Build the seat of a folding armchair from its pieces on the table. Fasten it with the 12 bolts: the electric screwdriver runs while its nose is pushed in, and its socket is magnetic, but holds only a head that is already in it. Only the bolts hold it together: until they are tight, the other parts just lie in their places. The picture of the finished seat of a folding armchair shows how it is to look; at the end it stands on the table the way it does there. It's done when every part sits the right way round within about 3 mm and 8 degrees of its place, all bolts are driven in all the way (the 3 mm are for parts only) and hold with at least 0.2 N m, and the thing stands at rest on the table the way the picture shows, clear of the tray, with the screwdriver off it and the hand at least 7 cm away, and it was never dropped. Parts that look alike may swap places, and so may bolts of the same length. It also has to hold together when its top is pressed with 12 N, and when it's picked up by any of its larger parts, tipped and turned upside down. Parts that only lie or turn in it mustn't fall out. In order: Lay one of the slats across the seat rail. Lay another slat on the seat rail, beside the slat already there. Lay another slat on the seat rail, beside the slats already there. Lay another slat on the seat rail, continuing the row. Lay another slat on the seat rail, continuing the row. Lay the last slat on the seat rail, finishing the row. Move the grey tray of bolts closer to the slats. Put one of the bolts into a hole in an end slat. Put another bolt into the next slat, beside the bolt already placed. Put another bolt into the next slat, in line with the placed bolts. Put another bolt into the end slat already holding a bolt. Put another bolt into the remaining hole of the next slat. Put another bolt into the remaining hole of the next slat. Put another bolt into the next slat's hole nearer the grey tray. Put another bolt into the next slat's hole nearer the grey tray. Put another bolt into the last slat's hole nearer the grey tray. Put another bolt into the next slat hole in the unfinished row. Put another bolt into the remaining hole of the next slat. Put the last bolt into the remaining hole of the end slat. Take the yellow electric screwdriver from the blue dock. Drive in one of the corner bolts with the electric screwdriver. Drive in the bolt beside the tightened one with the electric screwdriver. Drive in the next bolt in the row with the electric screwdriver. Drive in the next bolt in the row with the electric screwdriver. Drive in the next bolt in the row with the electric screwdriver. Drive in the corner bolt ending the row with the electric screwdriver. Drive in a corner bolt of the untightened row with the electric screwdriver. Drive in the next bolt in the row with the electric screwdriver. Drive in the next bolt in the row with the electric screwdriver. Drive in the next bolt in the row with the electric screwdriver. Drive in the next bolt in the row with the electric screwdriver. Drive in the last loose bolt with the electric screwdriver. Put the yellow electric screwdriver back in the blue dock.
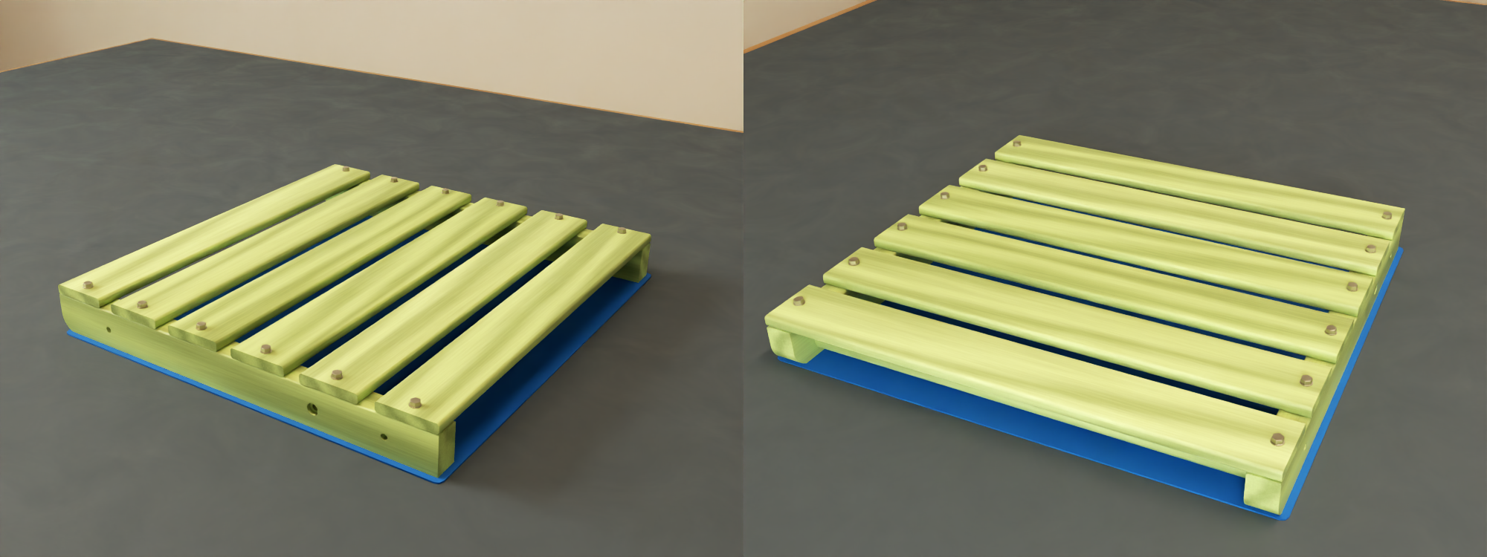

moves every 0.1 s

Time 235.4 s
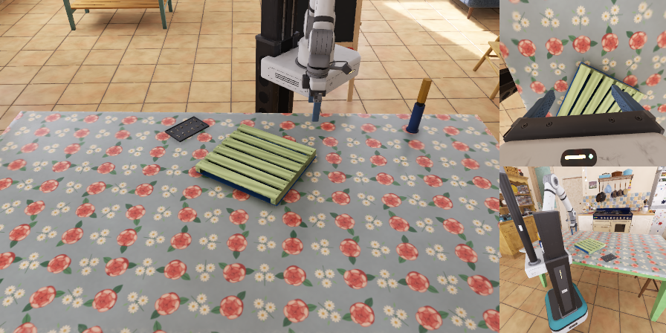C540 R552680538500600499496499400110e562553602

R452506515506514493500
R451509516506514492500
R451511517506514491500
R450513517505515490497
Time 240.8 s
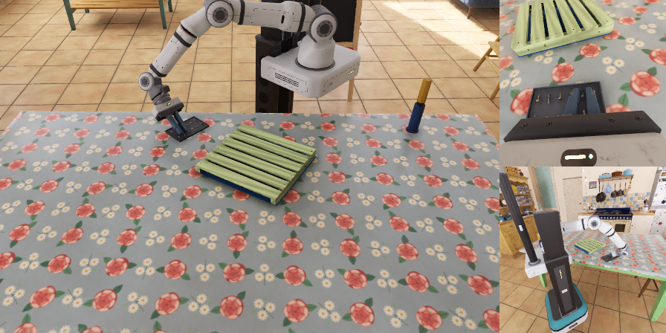C540 R438724570555562444429501430012e473625619

R500503500
R500503500
R500502500
R500500500
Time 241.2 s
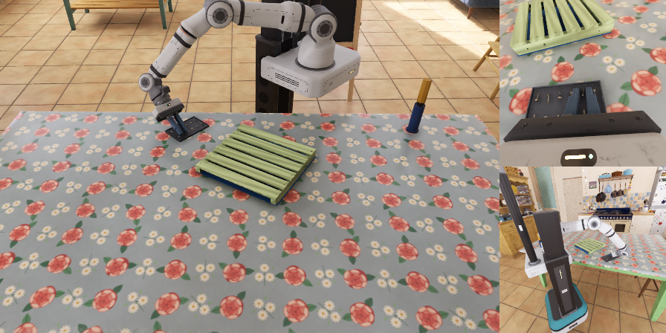C540 R438724570555562444429500430012e473626619

hold
hold
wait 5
R500500500500500500488
hold
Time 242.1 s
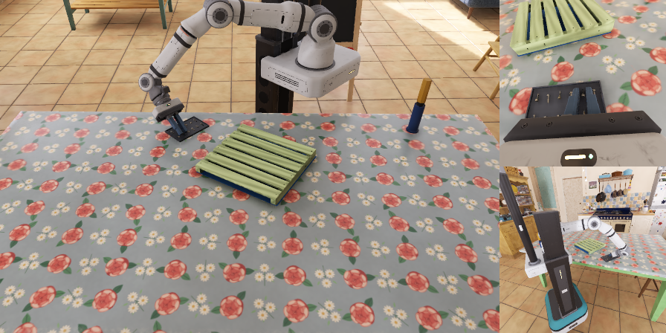C540 R438724570555562444429500430009e473626619

hold
hold
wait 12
R500496499
R500490499
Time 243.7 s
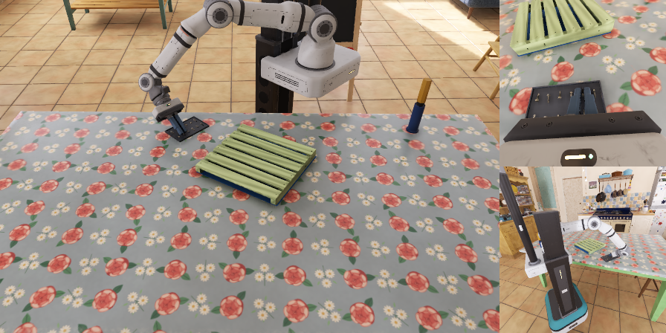C540 R438724570555562444429501430006e473625619

R503483496502499500500
R507478493505497500500
R516477483510494500500
R525479474514492500500
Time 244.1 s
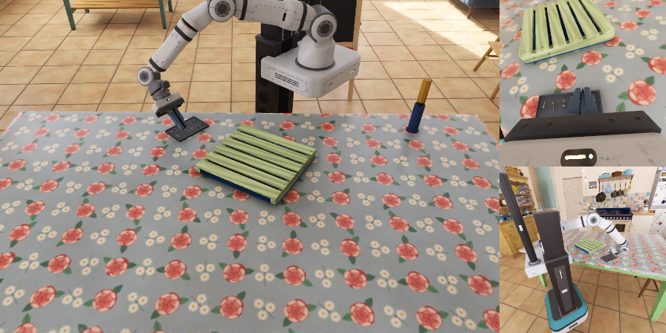C540 R441716567557566451431505428006e476618615

R532484466516491501500
R534487464517490502500
R534491463518490503500
R534492463518490504500
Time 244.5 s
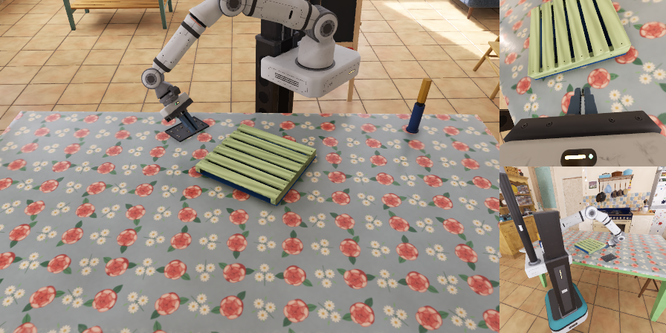C540 R454711553560576475441521422006e485609600

R534493463518491506500
R532493463517491508500
R532495463516492510500
R532496463516492512500
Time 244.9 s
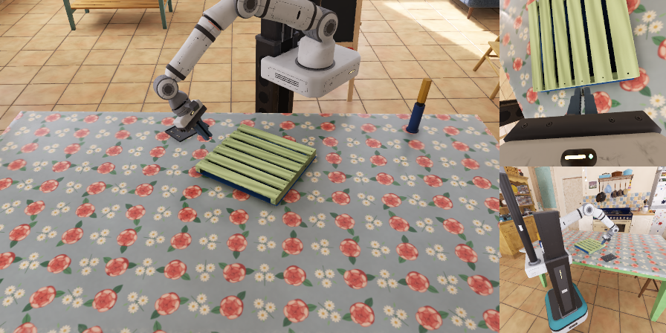C540 R466708540554584499447533422006e497605585

R533496463515493514500
R534496463513493515500
R534497463511494516500
R534496463510494517500
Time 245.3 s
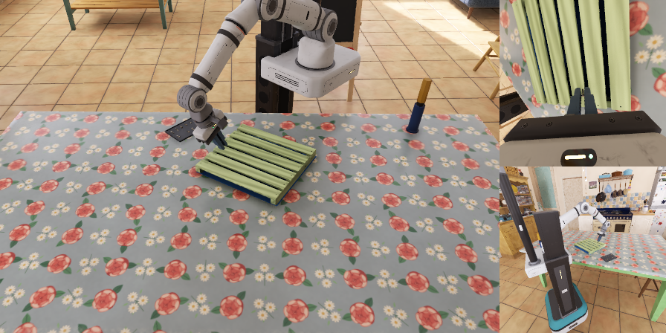C540 R481707524532592523447537424006e512603571

R534497462508494518500
R533497462507494518500
R533498463505495518500
R533499464503495518500
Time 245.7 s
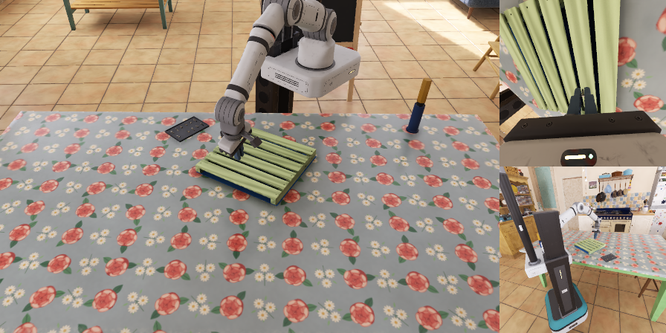C540 R495706508506594533444531423006e528603560

R534500464501495518500
R534501463499495518500
R534503463497496517500
R533503462496496516500
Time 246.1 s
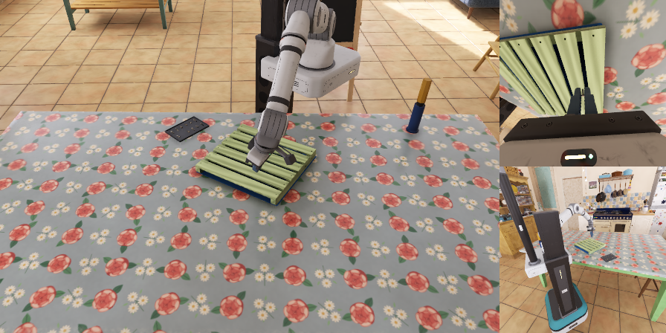C540 R508706493480593532443516419006e543606553

R530504467496496513500
R525504472496496510500
R518504480496498507500
R513505485497498505500
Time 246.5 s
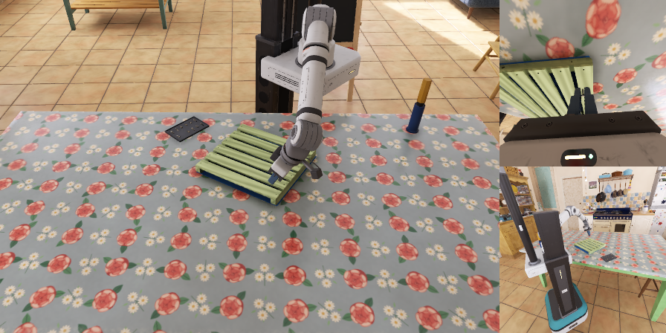C540 R518707483466590526446504416006e553612548

R509506490498499503500
R507507494499499502500
R504506496
R502505498
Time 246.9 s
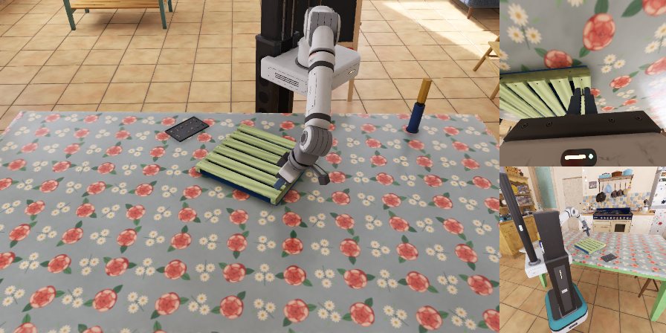C540 R522710479462589524447500415006e556615547

R500504499
R500503500
R501503501
hold
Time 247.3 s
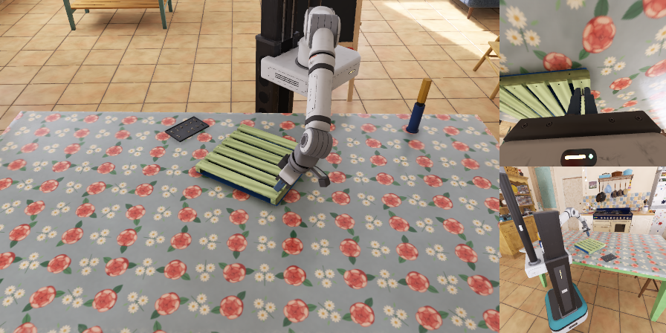C540 R523712479462589523447499415006e556616546

R500502501
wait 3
R500499500
hold
hold
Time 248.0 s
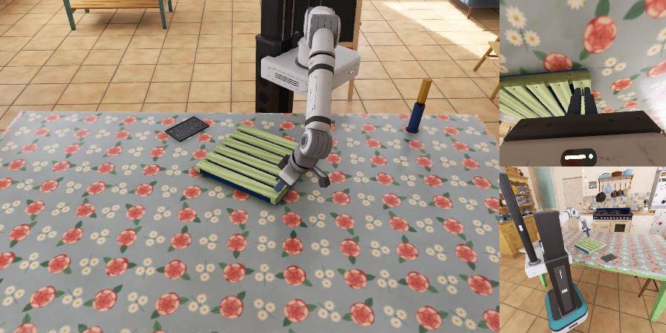C540 R523712479462589524447500415006e556616546

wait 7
R500502500
R500504500
R500506500
R500506500
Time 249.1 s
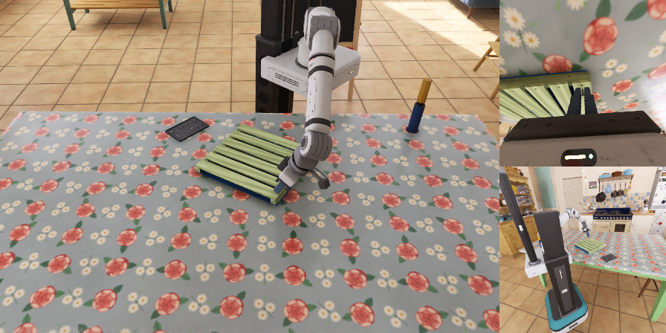C540 R523714479462589524447500415006e556617546

R500505500
R500503500
R500502500
R500502500
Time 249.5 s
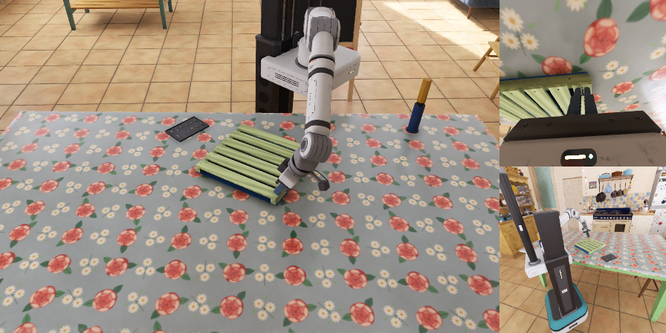C540 R523715479462589524447500415006e556618546

R500503500
R500503500
hold
R500502500
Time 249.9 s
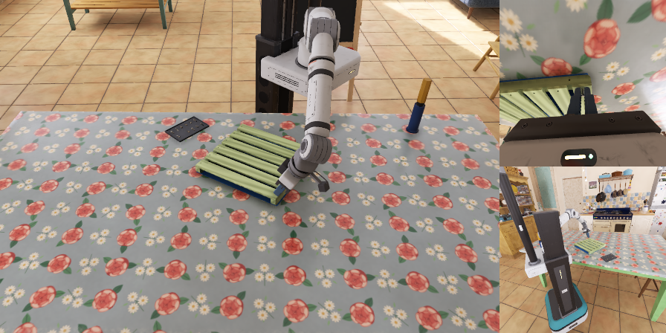C540 R523716479462589524447500415006e556619546

hold
R500500500
hold
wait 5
R500500501
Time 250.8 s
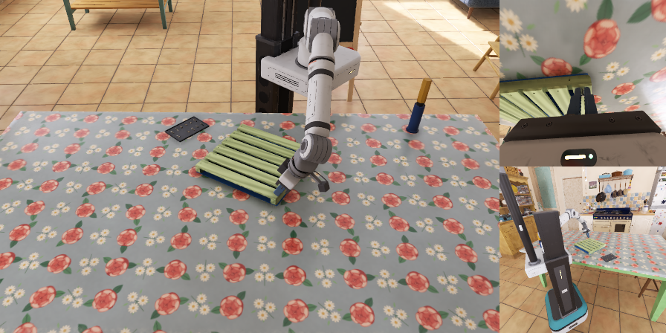C540 R523716479462589523447500415006e556619546

R501501501
R500501501
R498500500
R498500499
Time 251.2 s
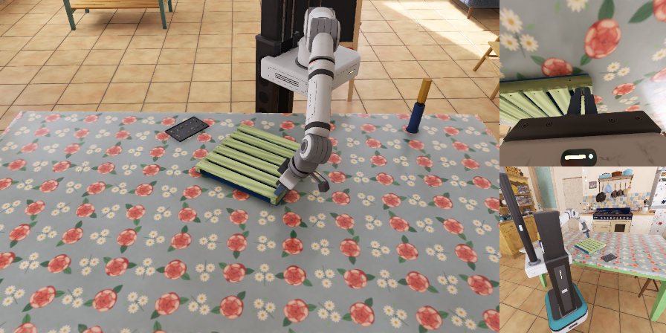C540 R523716479462589524447500415006e556619546

R499500498
R500500498
R501500499
hold
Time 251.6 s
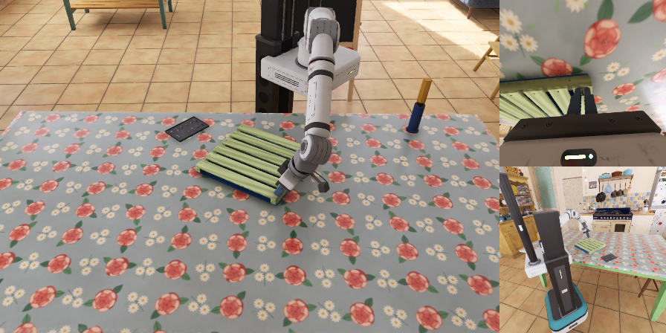C540 R523716479462589524447500415006e556620545

R500500500
hold
R500501500
hold
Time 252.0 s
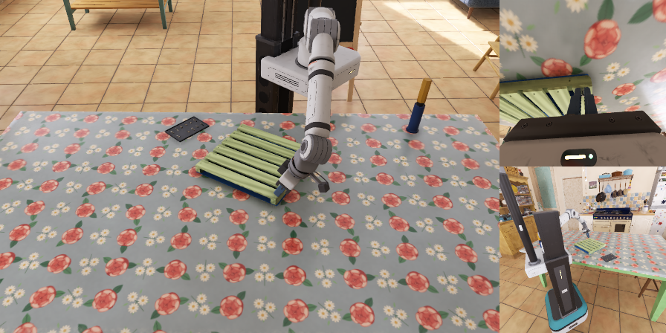C540 R523717479462589524447500415006e556619545

hold
R499500500
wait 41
R500500500
R501501500
R501501500500499500514
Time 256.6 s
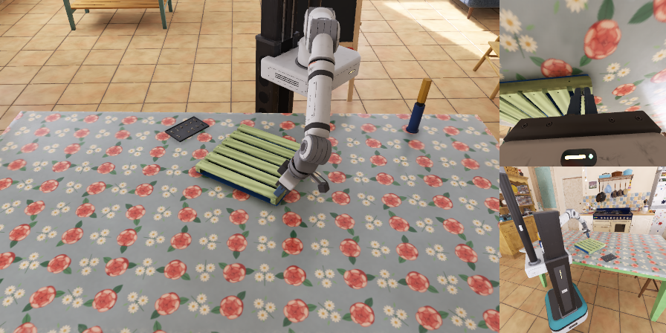C540 R523717479462589524447500415006e556619545

R501501500500499500506
R500500500500500500500
hold
hold
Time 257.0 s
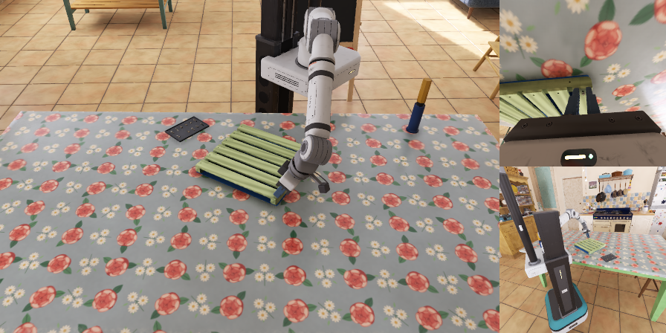C540 R523717479462589523447500415012e556619545

hold
R500497501
R500492501
R499484501500500499500
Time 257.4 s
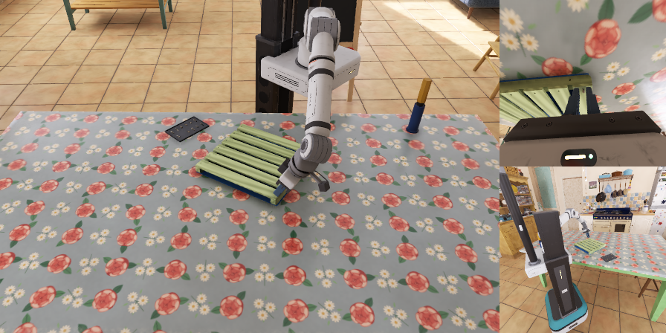C540 R523715479462589523447500415012e556618546

R498478503500499497500
R492473509501499494500
R484471521503500491500
R476473532504501488500
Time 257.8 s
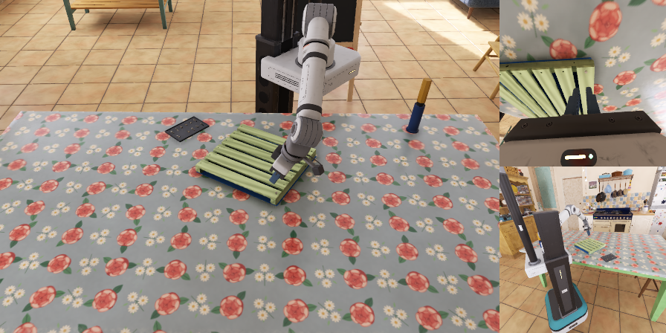C540 R518705484470592525448507415012e553609549

R471479539505502486500
R468486541504502484500
R467491541503502483500
R467494541502503482500
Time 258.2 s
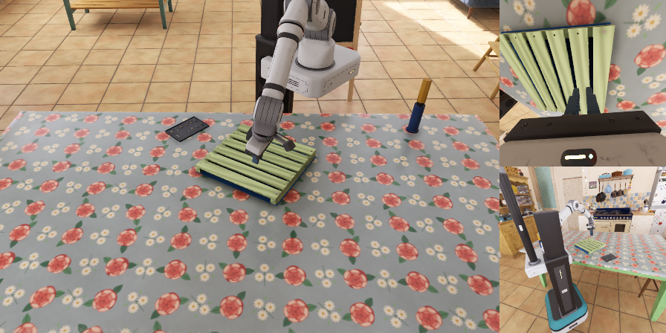C540 R505699501492595531449522417012e540598558

R469495541501503482500
R470498541499503482500
R470498542497504482500
R469500542495504482500
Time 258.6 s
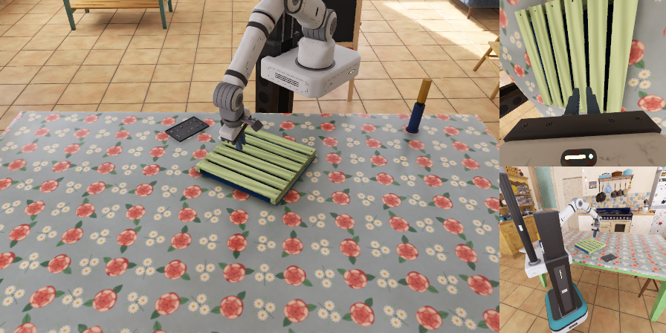C540 R493699518517594529452533419012e526594567

R468500540493505483500
R469501539491505483500
R470501539490506484500
R471503539489506485500
